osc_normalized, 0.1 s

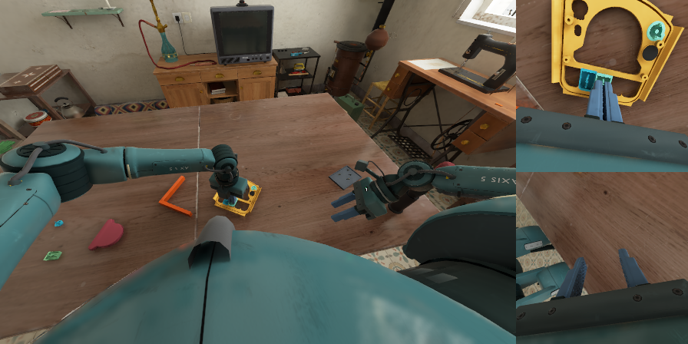R 292 -293 93, 10 61 -79, 81 -51 -29, 50. L 428 14 32, 0 1 -100, -54 -84 -1, 2. Base. Camera 104 -15 568, 62 -12 -77, -20 -98 0

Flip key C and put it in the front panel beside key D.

[0.000, 0.000, 0.000, 0.000, 0.000, 0.000, 0.10, 0.000, 0.000, -0.006, 0.000, 0.000, 0.000, 1.00, 0.000, 0.000, 0.000]
